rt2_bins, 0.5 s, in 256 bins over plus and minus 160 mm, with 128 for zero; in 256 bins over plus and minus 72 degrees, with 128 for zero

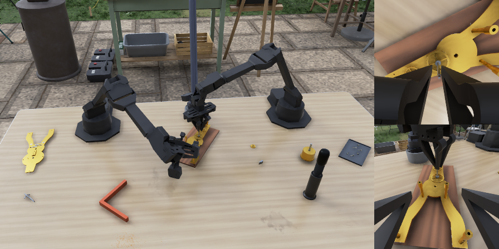R 316 -69 94, -80 42 -42, 45 89 4, 66. L 202 -6 70, -1 -1 -100, 50 -87 0, 12. Camera 1282 -183 918, -79 9 -60, 11 99 0

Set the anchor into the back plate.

0 168 92 132 114 121 112 1 128 129 163 127 128 122 210
